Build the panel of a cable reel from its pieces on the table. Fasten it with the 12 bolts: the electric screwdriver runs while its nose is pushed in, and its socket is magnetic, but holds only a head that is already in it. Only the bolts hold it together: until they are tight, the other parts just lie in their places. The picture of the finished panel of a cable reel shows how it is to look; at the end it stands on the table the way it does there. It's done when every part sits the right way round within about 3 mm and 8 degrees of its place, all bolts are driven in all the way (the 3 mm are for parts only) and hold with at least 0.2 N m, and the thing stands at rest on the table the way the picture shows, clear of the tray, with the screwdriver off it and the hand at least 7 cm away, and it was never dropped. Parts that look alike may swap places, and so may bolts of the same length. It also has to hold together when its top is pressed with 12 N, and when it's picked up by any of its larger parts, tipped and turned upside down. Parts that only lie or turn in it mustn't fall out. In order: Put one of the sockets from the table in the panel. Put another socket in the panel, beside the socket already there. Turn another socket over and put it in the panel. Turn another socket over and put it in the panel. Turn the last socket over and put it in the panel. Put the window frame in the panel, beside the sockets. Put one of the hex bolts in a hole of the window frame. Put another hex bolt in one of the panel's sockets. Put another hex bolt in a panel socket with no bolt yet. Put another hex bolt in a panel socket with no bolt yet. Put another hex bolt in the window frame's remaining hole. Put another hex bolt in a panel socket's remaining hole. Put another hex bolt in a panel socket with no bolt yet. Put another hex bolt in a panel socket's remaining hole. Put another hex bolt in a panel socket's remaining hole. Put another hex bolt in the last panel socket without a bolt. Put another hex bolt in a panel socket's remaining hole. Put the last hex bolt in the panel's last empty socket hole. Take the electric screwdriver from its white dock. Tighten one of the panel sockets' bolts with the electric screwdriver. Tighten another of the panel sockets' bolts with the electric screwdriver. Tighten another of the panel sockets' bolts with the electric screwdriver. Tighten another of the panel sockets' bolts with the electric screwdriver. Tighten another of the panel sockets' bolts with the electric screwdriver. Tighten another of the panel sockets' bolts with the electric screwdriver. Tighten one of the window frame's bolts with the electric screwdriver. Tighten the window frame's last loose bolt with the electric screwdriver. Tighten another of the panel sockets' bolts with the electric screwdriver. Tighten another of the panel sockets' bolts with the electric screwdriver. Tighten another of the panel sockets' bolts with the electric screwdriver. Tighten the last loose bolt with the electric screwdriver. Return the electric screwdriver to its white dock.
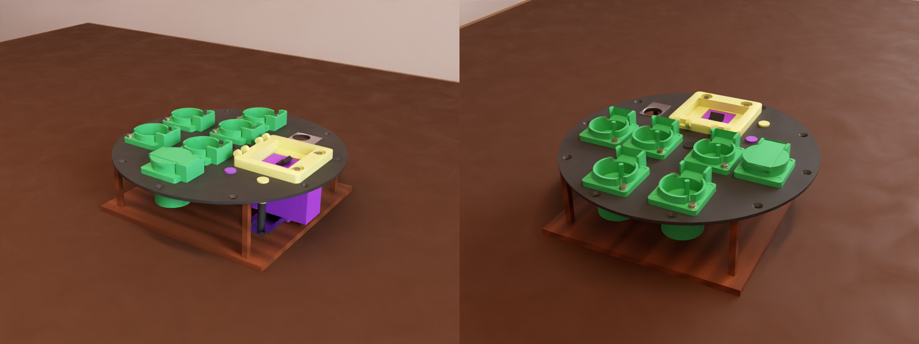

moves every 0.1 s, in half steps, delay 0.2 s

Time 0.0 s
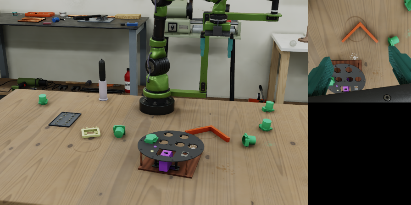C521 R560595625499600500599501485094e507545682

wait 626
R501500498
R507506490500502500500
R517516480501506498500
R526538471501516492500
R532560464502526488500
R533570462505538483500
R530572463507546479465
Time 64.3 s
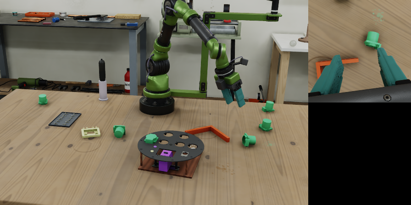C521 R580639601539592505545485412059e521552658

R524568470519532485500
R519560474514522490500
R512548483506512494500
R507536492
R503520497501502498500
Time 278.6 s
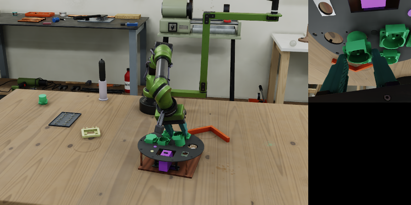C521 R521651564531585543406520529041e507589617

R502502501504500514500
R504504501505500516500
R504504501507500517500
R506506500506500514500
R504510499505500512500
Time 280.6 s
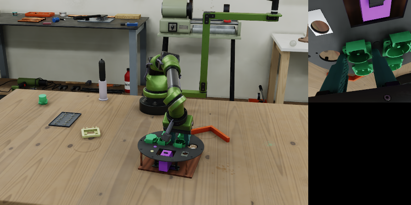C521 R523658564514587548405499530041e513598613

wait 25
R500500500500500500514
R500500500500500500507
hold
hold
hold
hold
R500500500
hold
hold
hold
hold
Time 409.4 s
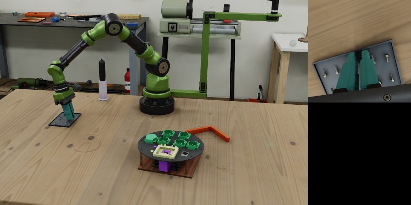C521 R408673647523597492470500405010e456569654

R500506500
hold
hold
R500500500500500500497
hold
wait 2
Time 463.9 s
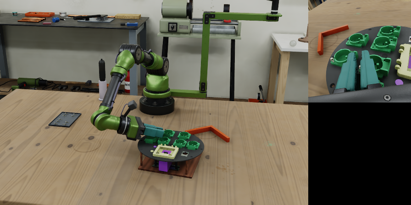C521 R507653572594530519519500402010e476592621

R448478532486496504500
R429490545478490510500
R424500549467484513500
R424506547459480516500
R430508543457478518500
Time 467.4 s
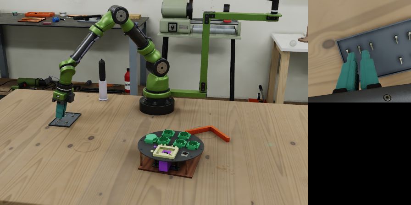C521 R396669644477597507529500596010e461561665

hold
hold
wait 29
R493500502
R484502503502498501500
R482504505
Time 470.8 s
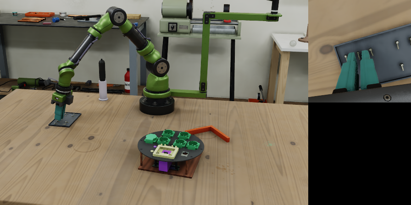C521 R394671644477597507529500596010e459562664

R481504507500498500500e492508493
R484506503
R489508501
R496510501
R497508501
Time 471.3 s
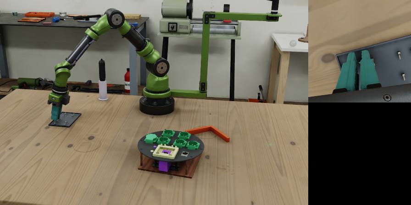C521 R390672645477597507528500596010e457564664

R500506500
hold
R500502500
R500500500500500500497
R500500500500500500504
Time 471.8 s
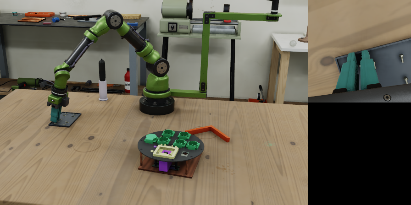C521 R389674645477597507528500596010e455565663

hold
hold
R500500500500500500507
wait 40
R500496500
R502480501
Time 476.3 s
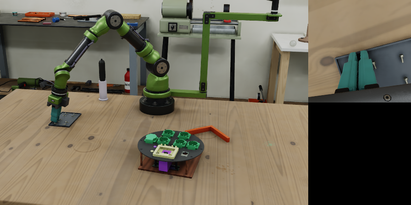C521 R389674645477597507528500596006e455565663

R508464496499498502500e524480503
R526454477494494505500
R544454455490490505500
R552462435485484508500
R555472419480480510500
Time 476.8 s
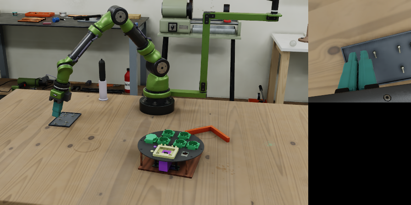C521 R393666642474597503525503597006e460561664

R547480412479478514500
R538486405477478514500
R534488400477478514500
R531486395477478514500
R531488395475480513500
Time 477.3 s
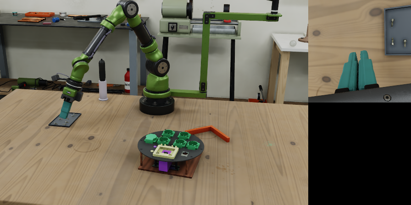C521 R406660619465591480504523597006e471555666

R530492398475482513500
R531494403475482511500
R535494404475482511500
R545492409474484511500
R557490413471484512500
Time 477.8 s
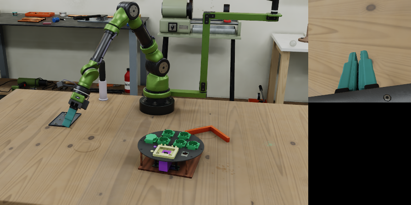C521 R414657591461580453483544588006e472556661

R565490420471486512500e518508468
R572488426472486514500
R579488435474486517500
R586488441474488517500e530510463
R589488451475490519500
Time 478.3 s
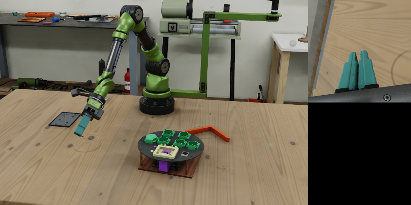C521 R432655569461560430465561571006e476558651

R592488460478492524500
R596486474481492527500e541512465
R598482489482494530500
R597484504485494533500
R596486516490496537500
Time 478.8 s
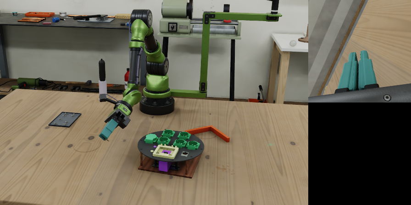C521 R457651558458535416446565554006e486561641

R594484528494496538500
R593484538496496539500e553508485
R585484550500494540500
R578486558504494539500
R574490565504492539500
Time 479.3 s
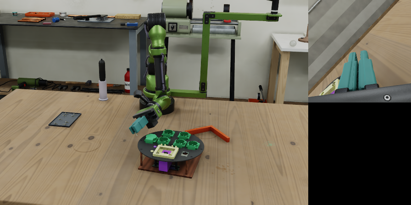C521 R483647565454514412425546547006e501564635

R576492566504490541500
R579492554504486541500
R583492541502484540500
R590496522498482533500e560524496
R591502506496480526500
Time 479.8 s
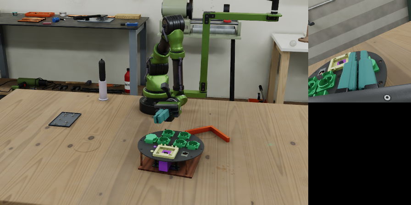C521 R504644582461501408409512539006e518566635

R577510495495482515500
R557516491498486506500
R532520491501492503500
R514522494502496501500
R505518497
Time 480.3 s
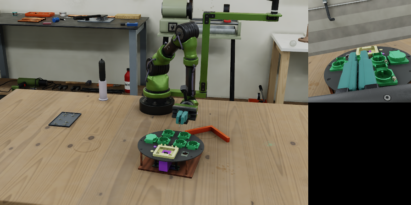C521 R524646583475493403403497525006e531573634

R502514501
R498514499
R498512499
hold
R500502500
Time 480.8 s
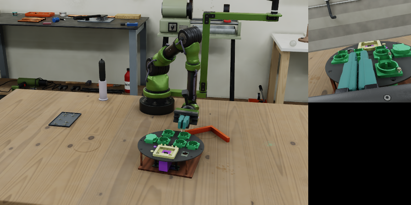C521 R525651582476494403403497524006e534577631

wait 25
R500502500
hold
R500502500e495504494
R500502500
hold
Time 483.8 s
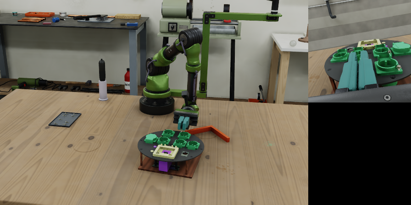C521 R525652582476494403403497524006e535578631

R500502500
hold
R497502501
hold
R499502502
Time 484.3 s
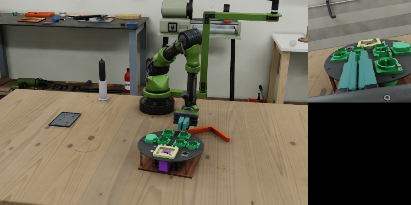C521 R525652582476494403403497524006e534579630

R500502500
hold
R501500498
hold
hold
hold
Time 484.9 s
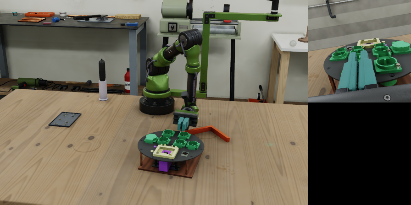C521 R525653582476494403403497524006e534579630

R500500500
hold
hold
hold
hold
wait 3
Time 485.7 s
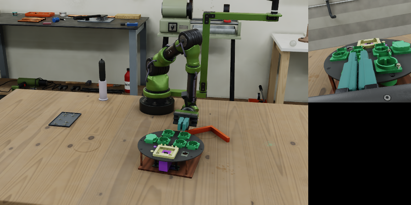C521 R525653582476494403403497524006e534579630

hold
hold
hold
hold
hold
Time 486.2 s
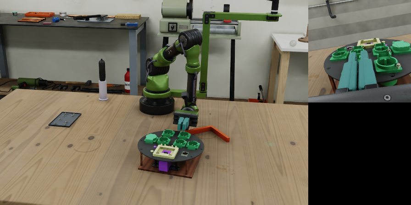C521 R525653582476494403403497524006e534579630

hold
hold
hold
hold
hold
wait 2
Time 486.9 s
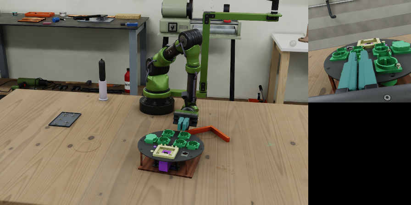C521 R525653582476494403403497524006e534579630

hold
hold
hold
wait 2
R500502500
hold
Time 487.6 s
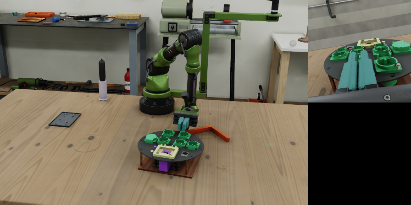C521 R525653582476494403403497524006e534579630

R500502500
R500502500
hold
R500500500500500500514
R500500500500500500504
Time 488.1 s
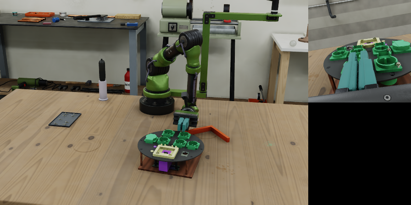C521 R525653582476494403403497524006e535579630

hold
hold
hold
hold
hold
hold
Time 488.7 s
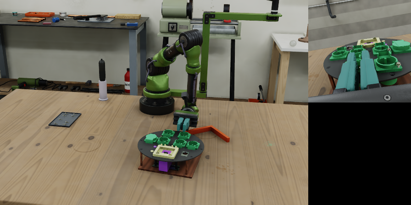C521 R525653582476494403403497524010e535579630

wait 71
R499492502498500499500
R497474501
R484456503497504495500
R458448506495512488500
R434456504497520478500
R418476495500526468500e438456516
R414492481500528460500
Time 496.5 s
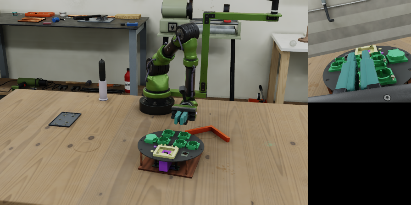C521 R520645583472493404404502528010e530572634

R416500467499528458500
R420504456497524457500
R418506447495522456500
R418506442495518456500
R418508442497514457500
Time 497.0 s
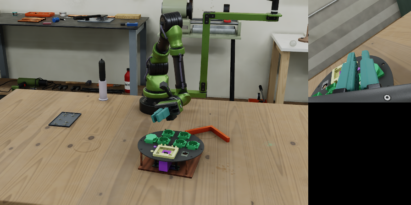C521 R498642576450506414420534549010e514563637

R414510448501512458500e437488514
R409516456505510458500
R405516468507506458500
R404516480508504461500
R402516492514502462500
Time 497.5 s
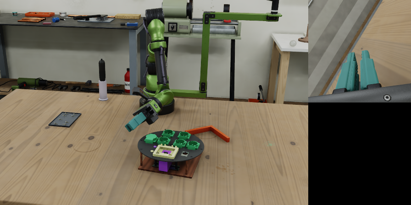C521 R474645562444527422447561559010e498560640

R400516504518500464500
R401516521520500469500
R406516539524500472500e450492539
R414518554525500474500
R422518568526500477500
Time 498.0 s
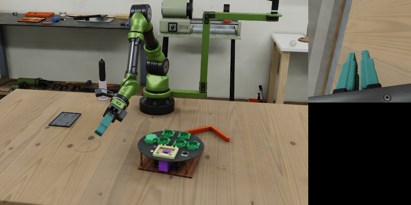C521 R447649561456554428470566569010e484557649

R432516575526500479500
R438512583525502481500
R444510591526504483500
R455510597526504485500
R464510600524506484500e489492536
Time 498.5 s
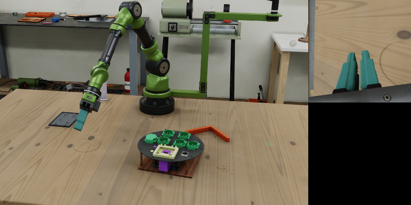C521 R426653580469577445483553583010e474555660

R472510602524508484500
R480508603524510484500
R484508602524510484500
R484510604524510484500
R481512607526512485500e499500504
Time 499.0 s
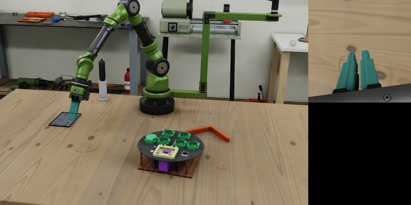C521 R417656607478591466495534594010e472553668

R472518602526514485500
R463528591526514485500
R457540577523512486500
R460548552518508489500
R469548530513506493500
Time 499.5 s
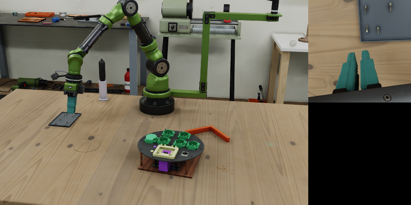C521 R410660635490599490510511599010e469554670

R481540513508502496500
R493528502503500497500
R498512499
hold
hold
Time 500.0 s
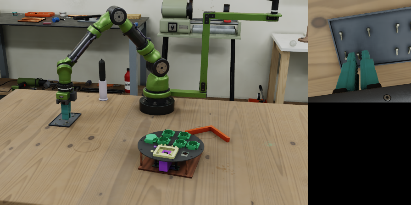C521 R403671643496600501515500599010e459562666

hold
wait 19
R496502501
R487504500
R483506501
R485510501
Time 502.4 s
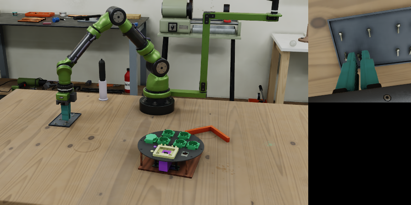C521 R403671643496600500515500599010e458562666

R491512501
R496510499
R501510498
R501508498
R500506500
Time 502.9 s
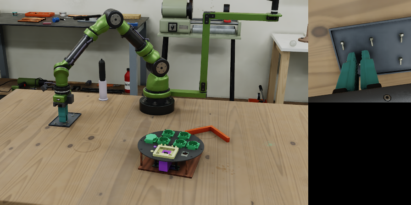C521 R400674643496600500515500599010e455565665

hold
hold
R500500500500502500497
hold
R500498500500500500504
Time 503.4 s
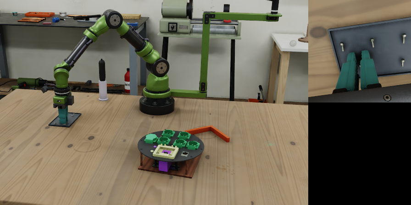C521 R400675643496600500515500599010e455565665

hold
hold
R500500500500500500507
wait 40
R500496500
R503480497
R509464490500502500500
